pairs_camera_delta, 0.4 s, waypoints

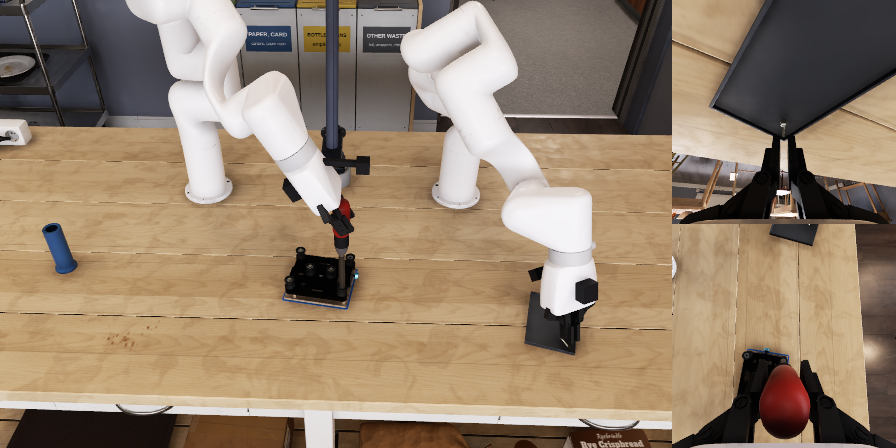R 11 -13 1130, 51 69 52, -4 62 -78, 34. L 455 203 1157, 14 93 34, 93 -24 29, 8. Camera 936, -1 -78 -63

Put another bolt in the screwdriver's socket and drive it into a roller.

R: position x=-1 y=+4 z=+6 rotation rx=+0.1 ry=-0.1 rz=+0.1 grip=-34 | L: position x=+0 y=+8 z=+4 rotation rx=-4.4 ry=+1.6 rz=-0.7 grip=+1
